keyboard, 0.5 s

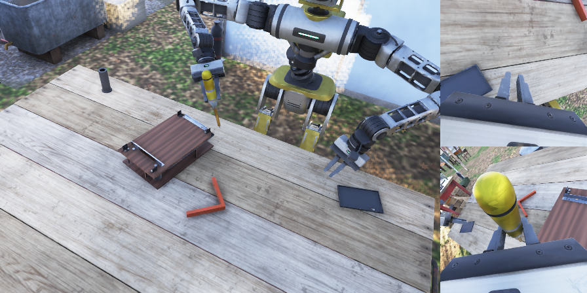R 10 661 916, 19 57 -80, -97 24 -5, 33. L 419 809 730, -39 92 -3, -65 -25 72, 14. Base. Camera 921, 4 70 71, 100 -6 0

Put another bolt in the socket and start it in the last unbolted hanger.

R> a82 r2 w73 i1 e3 j9 x10 L> d104 f21 s38 i6 q22 l14 z3
